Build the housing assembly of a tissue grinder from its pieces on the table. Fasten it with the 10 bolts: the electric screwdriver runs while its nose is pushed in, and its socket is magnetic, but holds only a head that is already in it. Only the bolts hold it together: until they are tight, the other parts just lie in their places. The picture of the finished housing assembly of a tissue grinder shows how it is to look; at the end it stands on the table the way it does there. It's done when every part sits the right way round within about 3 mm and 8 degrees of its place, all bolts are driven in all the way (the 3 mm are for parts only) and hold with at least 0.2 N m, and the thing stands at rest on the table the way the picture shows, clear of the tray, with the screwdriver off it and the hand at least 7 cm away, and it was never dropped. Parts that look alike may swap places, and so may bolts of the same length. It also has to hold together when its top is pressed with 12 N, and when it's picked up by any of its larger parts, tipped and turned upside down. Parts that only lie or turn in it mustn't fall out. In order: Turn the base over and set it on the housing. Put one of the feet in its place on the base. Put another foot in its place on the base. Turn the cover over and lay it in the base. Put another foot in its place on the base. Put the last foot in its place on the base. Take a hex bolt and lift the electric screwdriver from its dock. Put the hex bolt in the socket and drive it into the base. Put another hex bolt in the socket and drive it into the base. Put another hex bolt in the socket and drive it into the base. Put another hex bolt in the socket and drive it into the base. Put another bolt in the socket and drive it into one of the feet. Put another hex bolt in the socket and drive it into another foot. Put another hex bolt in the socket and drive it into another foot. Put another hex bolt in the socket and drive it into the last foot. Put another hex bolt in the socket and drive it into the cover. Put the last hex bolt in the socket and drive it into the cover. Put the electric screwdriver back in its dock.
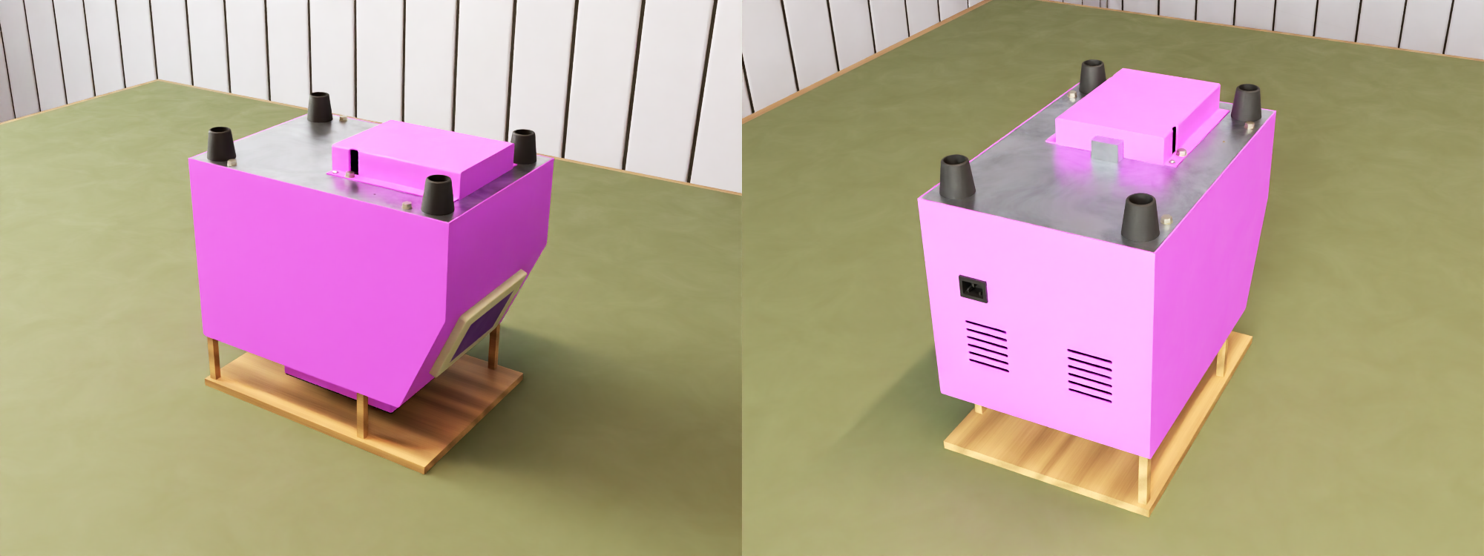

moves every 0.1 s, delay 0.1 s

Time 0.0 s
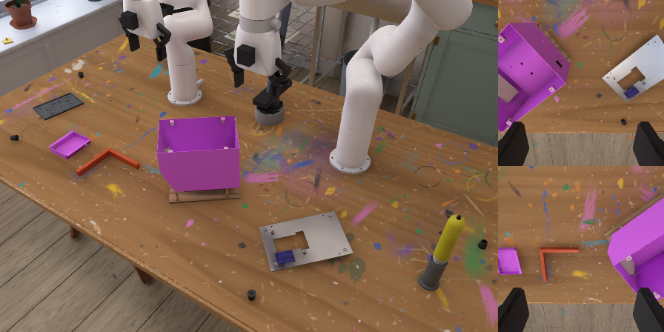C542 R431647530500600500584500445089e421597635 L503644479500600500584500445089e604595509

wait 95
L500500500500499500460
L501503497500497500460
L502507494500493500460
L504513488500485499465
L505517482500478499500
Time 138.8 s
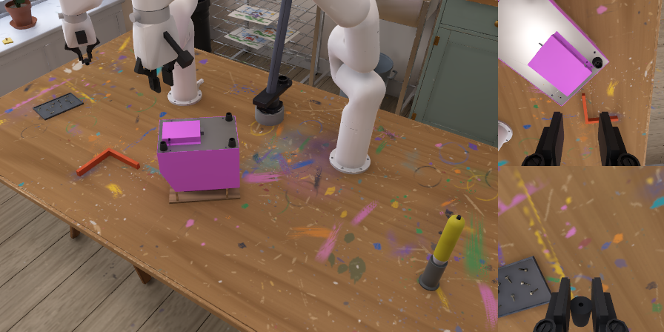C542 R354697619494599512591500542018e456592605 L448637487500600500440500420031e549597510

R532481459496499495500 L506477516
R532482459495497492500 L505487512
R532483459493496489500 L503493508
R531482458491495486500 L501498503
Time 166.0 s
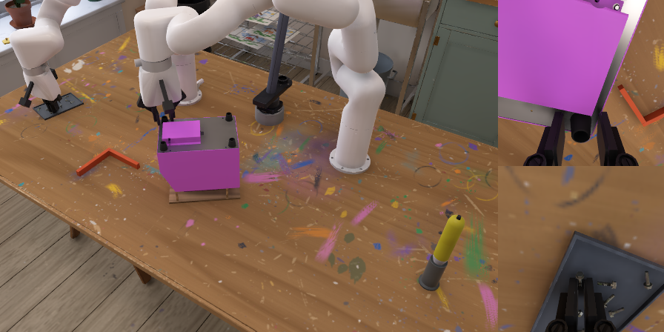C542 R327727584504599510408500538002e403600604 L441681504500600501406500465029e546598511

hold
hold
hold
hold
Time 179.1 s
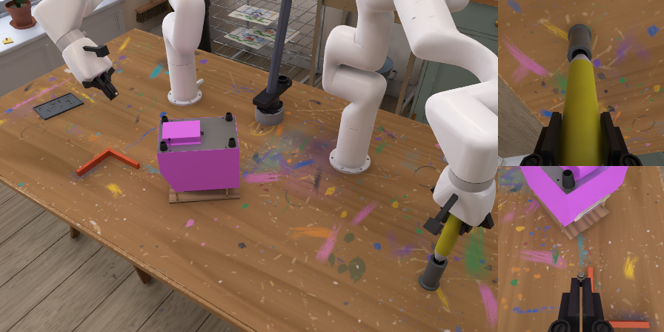C542 R402674524559571461445500416001e445590607 L607675408520597516438499579033e577592501

L499461499
L497460500501502501500
L494459502501505502500
L487460507502509505500
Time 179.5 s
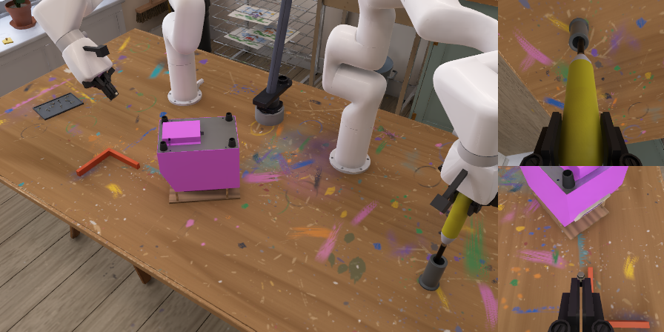C542 R402674524559571461445500416001e445590607 L606659408519597517441498580033e578592503

L480461512502513507500
L471465517503517509500
L464469520503521511500
L460472522502523512500
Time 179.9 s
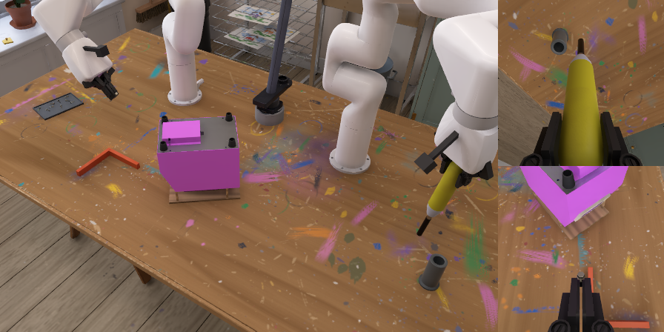C542 R402674524559571461445500416001e445590607 L597646413512598516458490590033e581591508

L458476522502523512500
L455480523502523512500e516501516
L453483524501523512500
L452485525500523513500
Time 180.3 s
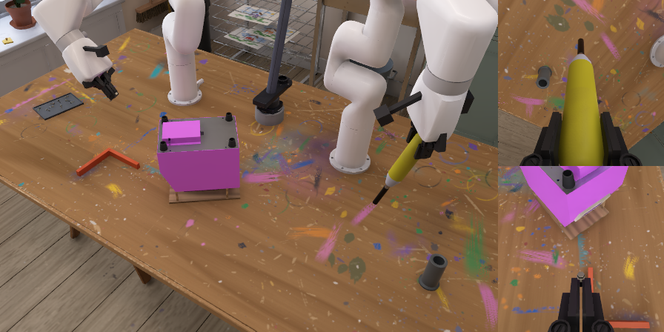C542 R402674524559571461445500416001e445590607 L579637423501599516492484598033e586591515

L451487525499522513500
L450489524498522512500
L450491525498522512500
L450494525498522512500
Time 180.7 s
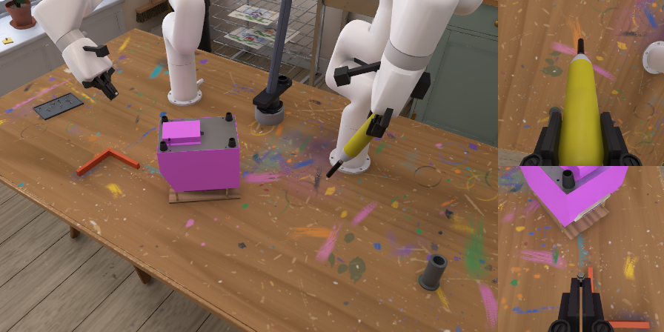C542 R402674524559571461445500416001e445590607 L558632433489598515526488596033e593592521

L452495525496521512500
L453496525496520512500
L452498527495521512500
L452499527495520511500
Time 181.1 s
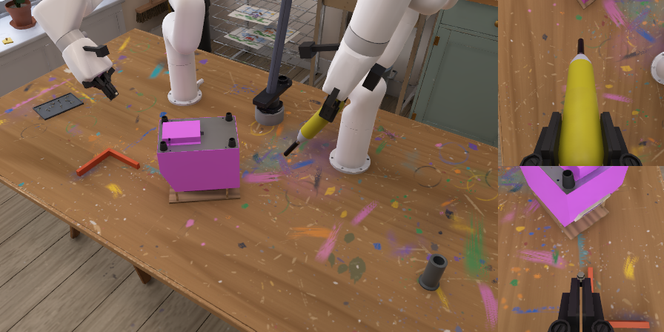C542 R402674524559571461445500416001e445590607 L536631445477596516559501581033e600594525

L451499526494520511500
L448500527494520511500
L449500525493519512500
L450499524493519512500
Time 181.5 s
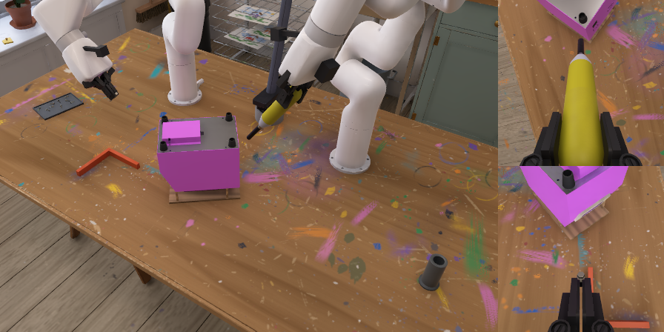C542 R402674524559571461445500416001e445590607 L517631454468594515576515564033e603595525

L452498524492519511500
L452498526492518511500
L452499528491518511500
L453500526491517511500
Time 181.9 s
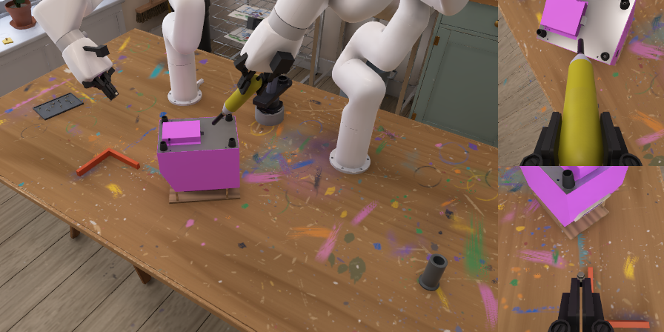C542 R402674524559571461445500416001e445590607 L497631465459590515586533539033e604595523

L452499525490517511500
L454499524490516511500
L452498527490517511500
L451498528489517510500
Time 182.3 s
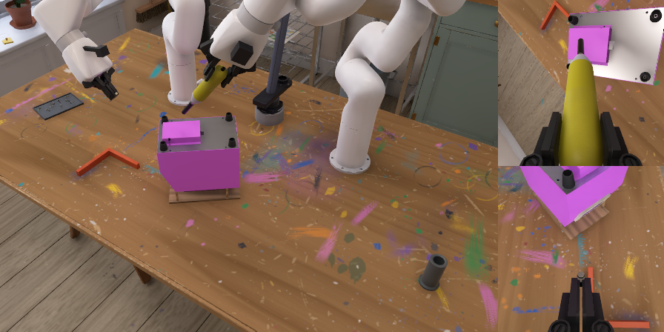C542 R402674524559571461445500416001e445590607 L478631476450585513586549511033e602594520

L451497526488516510500
L451497528488515511500
L453498529489514510500
L454498529490513509500
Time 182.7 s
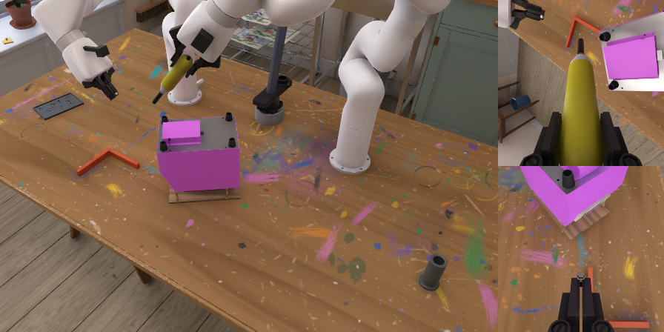C542 R402674524559571461445500416001e445590607 L455631489441580512577560480033e591591517

L455498528492510508500
L461498522494507506500
L468497518496505504500
L478497510498502503500
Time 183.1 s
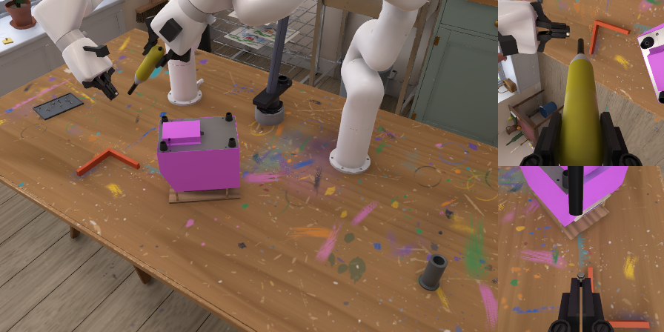C542 R402674524559571461445500416001e445590607 L441631499437577512570563465033e583590516

L485498507499501502500
L492500503
hold
L499498499
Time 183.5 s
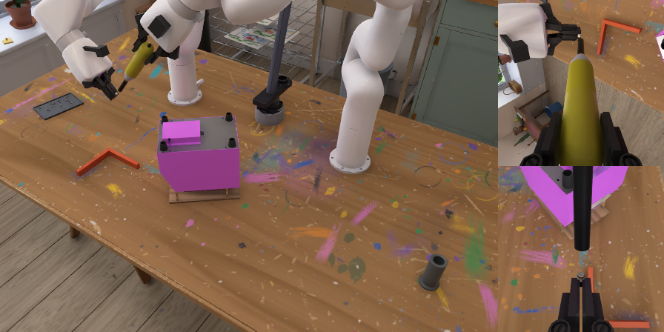C542 R402674524559571461445500416001e445590607 L435631501436576512568563463033e577590516

hold
hold
L501499500500500501500
hold
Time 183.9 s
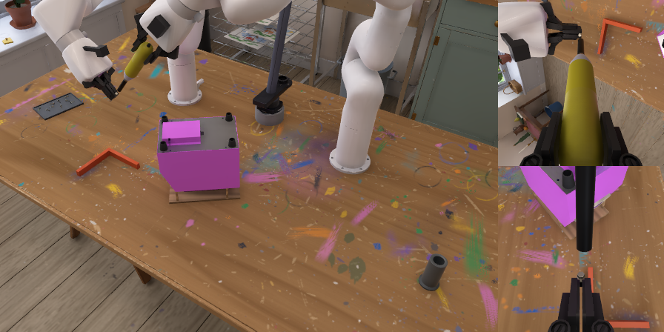C542 R402674524559571461445500416001e445590607 L435631501436576512568563463033e577590516

L500499500
L500499500501500501500
hold
hold
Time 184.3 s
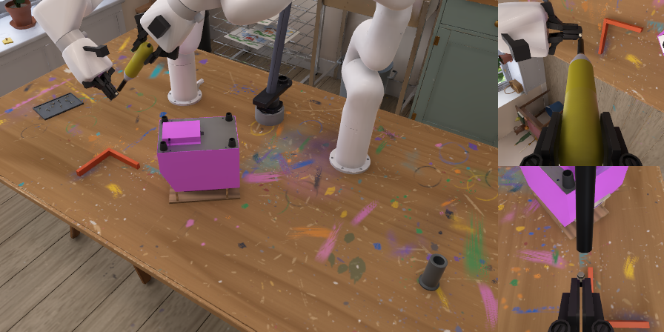C542 R402674524559571461445500416001e445590607 L435631501436575512568564464033e577590516

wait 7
R500499500
R500498499
R501497498
R502495497
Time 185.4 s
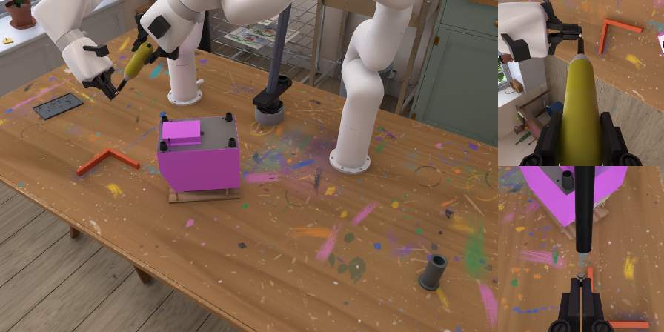C542 R402673524559571461445500416001e445590607 L435631501435575512568564464033e577590516

R503494497
R504493496
R504495496
R503495496
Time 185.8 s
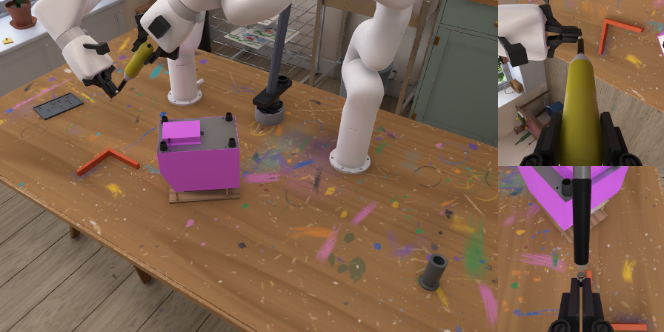C542 R404671522559571461445500416001e446590607 L435631501435575512568564464033e577590516

R502495498
R503496499
R502497499
R502498499
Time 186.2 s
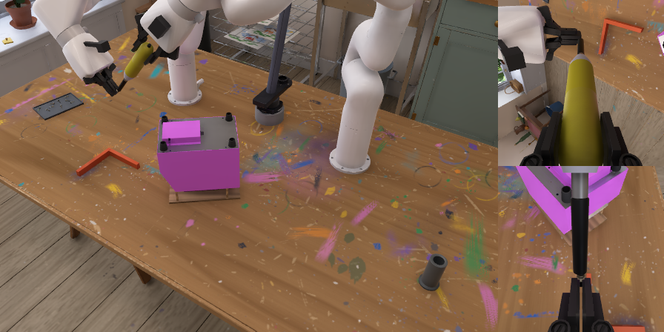C542 R405669521559571461445500416001e447590608 L435631501435575512568564464033e577590516

R502499499
hold
R502500499
R502500499 L500500501500499500500
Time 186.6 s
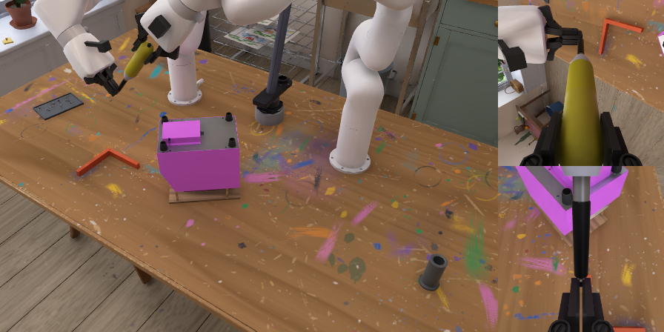C542 R405669521559571462445500416001e448590608 L435630501435575512568564464033e577590516

L500501501502497499500
R501500499500500501500 L500501501504494498500
R501499499501500502500 L500501501507491496500
L500500502509487495500
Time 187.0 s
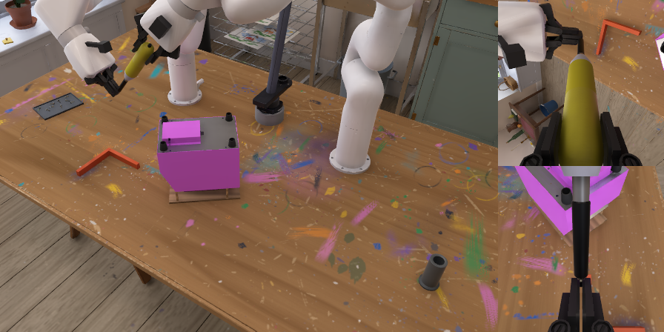C542 R406669521558572462445500417001e448591608 L436631501437577511573563472033e577590516

R501498500501500502500 L499500501510485494500
L499500501511485494500
R501499499501500502500 L499500500511485494500
L500501501511485494500
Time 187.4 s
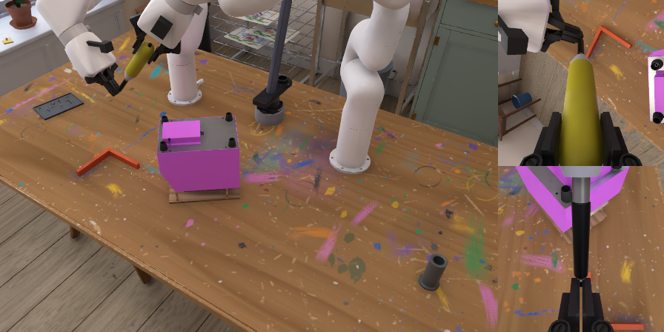C542 R406669521556574463445500417001e449591609 L436630501442581510581558495033e575590516

R501498500501500502500 L500500501510485494500
R500498500502500502500 L499500501511485494500
R500498499502500502500 L499500501511485493500
R500498500502499502500 L499501501511484493500
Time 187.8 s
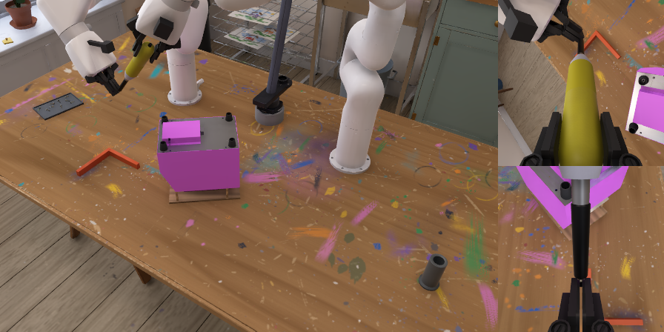C542 R406669521554577465445500417001e451591609 L436630501448585510585549520033e572590516

R500498500501499503500 L499500501510484493500
R500499501502500503500 L500500500511485493500
R500499501502500503500 L500500499511485494500
R499499500502500503500 L500500500510485494500
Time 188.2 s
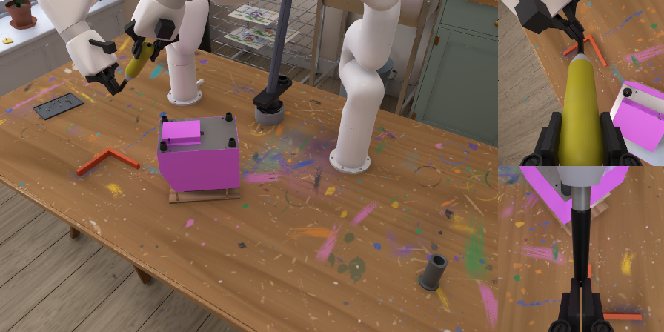C542 R406669521551580467445500416001e452591609 L436631501455588513582535545033e567591516

R499499500502500502500 L499499500510485493500
R499500500501500502500 L500499500510485493500
L500499499510485493500
R500499500 L500499501510485493500
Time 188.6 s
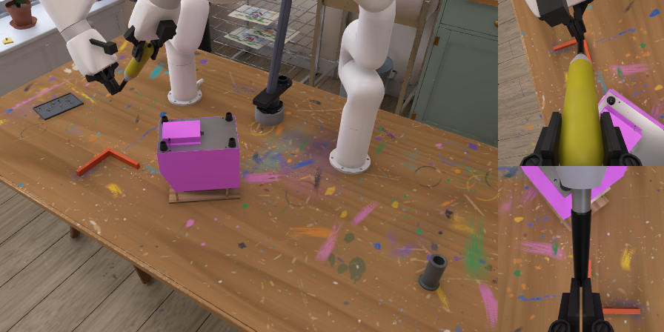C542 R406668521548582469445500416001e453591610 L436631501460590517572519566033e564592515

L500499500510485493500
L500499499510486494500
R500500500 L500499500508488495500
L500500499506492496500
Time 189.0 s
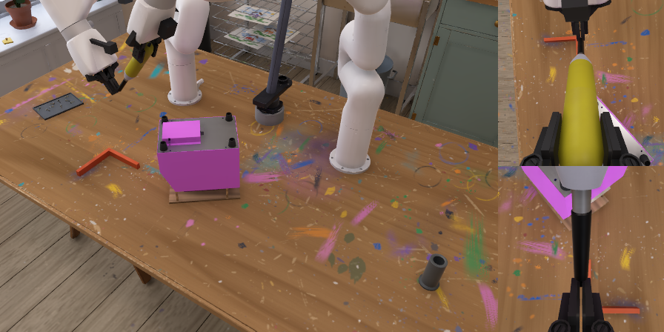C542 R406668521548582468445500416001e453591610 L435631501465591522558502581033e560593514

L500499500503495498500
hold
hold
L500499500
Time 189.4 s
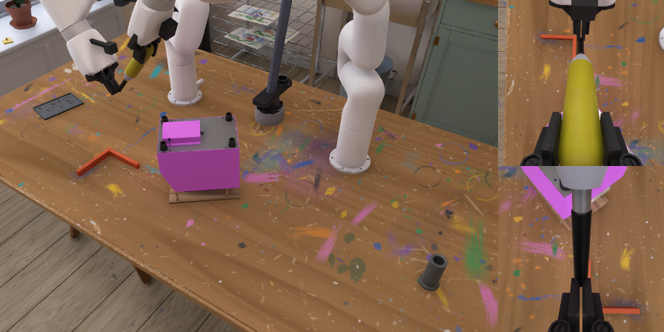C542 R406668521548582468445500416001e453591610 L435631501466591524553497585033e558593514

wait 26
R500501500500500500514
R500501500500500500504
hold
R499502501 L501497500500500500500
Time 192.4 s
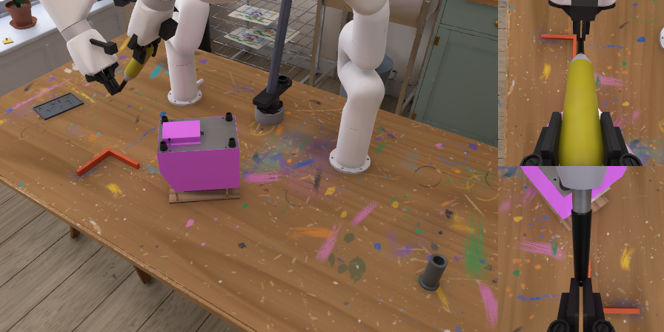C542 R406669521548582468445500416008e453591610 L436631501466591524553498585033e558593514

R497504502 L502496499
R495507504 L504493497
R492510505501502500500 L505491495499501501500
R489513508503504499500 L507486493497504501500
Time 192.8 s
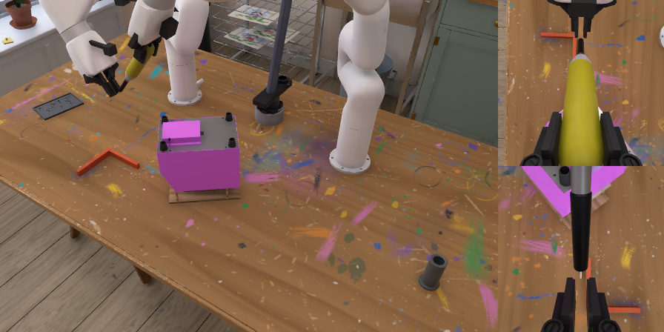C542 R404670522548582468445500416010e452591610 L436630501467591523553497585033e559593514

R484515511505508498500 L508486491495508500500
R480514515508513498500 L509486487492511500500
R476514518512518497500 L510487485489514500500
R471515522516524496500 L509486483486518500500
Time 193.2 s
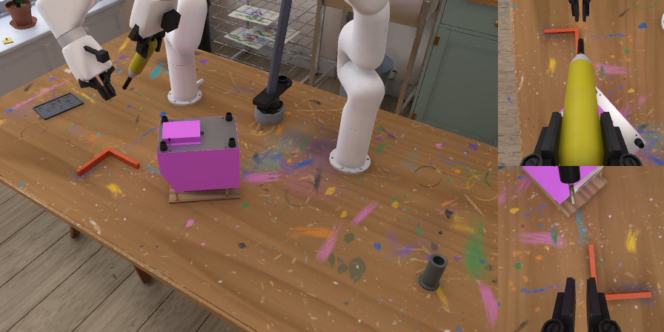C542 R398676526546583469436507423010e449591608 L440625497469593520561503579033e559593513

R468516524518529495500 L508487482485521500500
R466515524518531496500 L509491482485523498500
R465514525518532496500 L509494482485523497500
R465514525518532496500 L506496483485523497500
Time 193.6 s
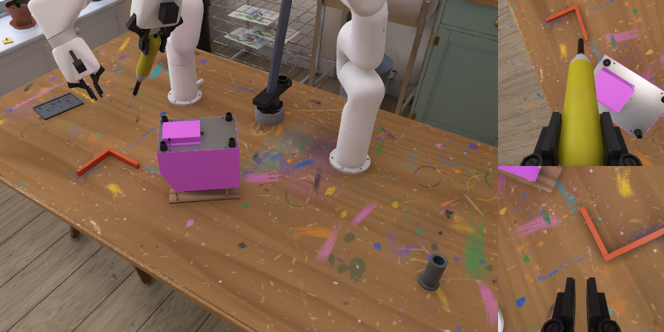C542 R384683537540588473412529463010e443590606 L444620489476597507584517552033e556594513

R465515527518533497500 L504498483486523496500
R465517528517534497500 L504499484486524495500
R467517528516534498500 L504501485487523494500
R468516526515533498500 L503502487487523494500
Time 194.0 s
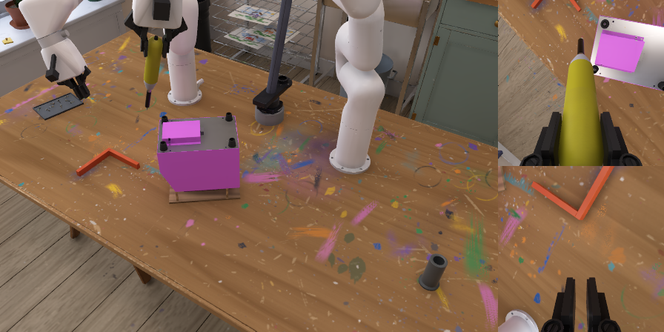C542 R369690548533592478408537515010e436590604 L446620482483598494597518517033e553595512

R467515525515534499500 L503504488488523493500
R466515524514534499500 L502510490489521492500
R467517523514534499500 L502512491490519493500
R468519523513535500500 L502511492492515494500
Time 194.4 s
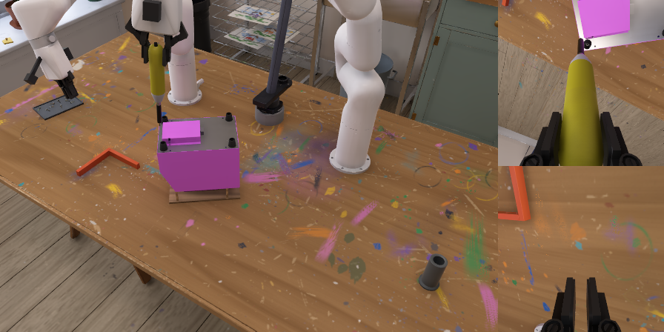C542 R355696558527595484429531563010e427591604 L447623477489598481598508484033e552595513

R468521525513536501500 L503508494495511496500
R469520526511536502500 L502507496497507497500
R471520525511535502500 L502504497
R470521526510536502500e478507504
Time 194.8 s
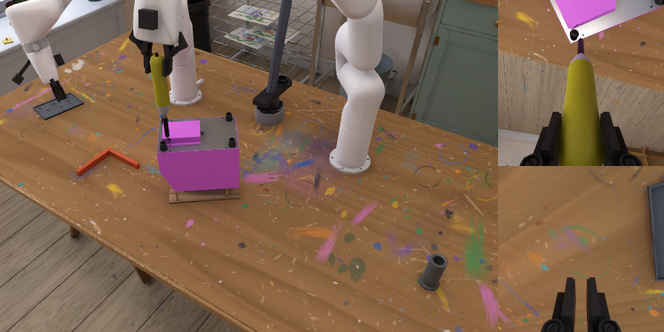C542 R344704567520597488464518592010e421593604 L448627475492597476595501470033e553595513

R471522523509534502500 L501499500500500500500
R471523523508531503500
R475523518506526503500
R479520515505520502500
